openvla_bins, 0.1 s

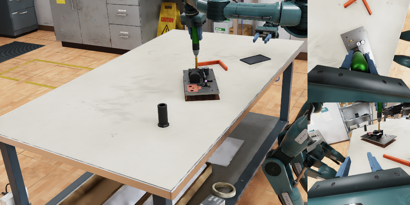R 569 -331 2118, -51 57 -65, -84 -18 51, 51. L 204 -314 1897, 22 78 59, 81 19 -55, 34. Base. Camera 776, -7 -90 -42

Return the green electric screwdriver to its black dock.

128 128 128 128 128 128 117 128 128 128 128 128 128 0 128 128 128
